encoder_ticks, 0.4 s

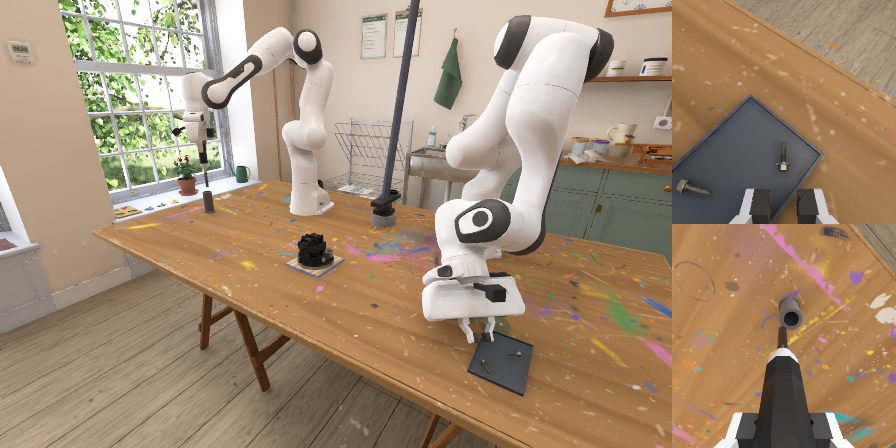R joints -22 -22 -30 146 -13 53 9, 318 -689 1044, 0 0 -100, -77 -64 0, 30. L joints -43 28 29 137 -136 37 -31, 555 482 811, 55 45 -71, 63 -77 0, 16. Camera 1137 532 1252, -77 -52 -37, -56 83 0
1802,1800,1710,3714,1898,2653,2148,30,1559,2363,2377,3608,506,2467,1690,16

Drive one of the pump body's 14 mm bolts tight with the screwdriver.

1844,1686,1802,3801,1894,2693,2266,0,1560,2363,2377,3608,508,2467,1689,16
